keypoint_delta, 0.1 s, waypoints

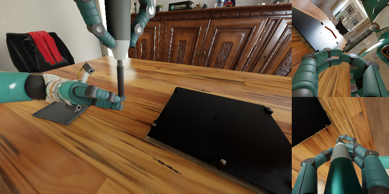R -43 9 193, -13 99 1, -80 -10 -59, 24, tips 0 -22 145, 12 19 146, -12 18 147. L -53 134 190, 97 3 -25, -15 -73 -67, 0, tips 0 6 129, 12 -5 131, -12 -4 130. Base. Camera 1003, 0 54 84, 100 0 0

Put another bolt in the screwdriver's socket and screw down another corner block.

R498499499494499486510501518t500524489i500480492m500485495 L499501501t500497498i500503498m500501499 B500500500
